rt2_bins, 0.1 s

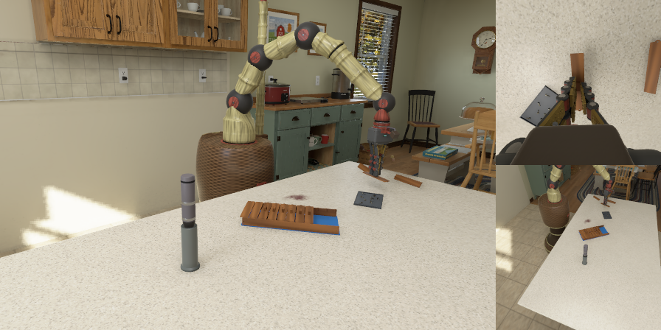R 630 242 79, 1 0 -100, 36 93 0, 8. Base. Camera 1307 -1064 474, -72 64 -27, 66 75 2

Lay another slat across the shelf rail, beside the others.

0 129 117 131 128 128 105 246 128 128 128
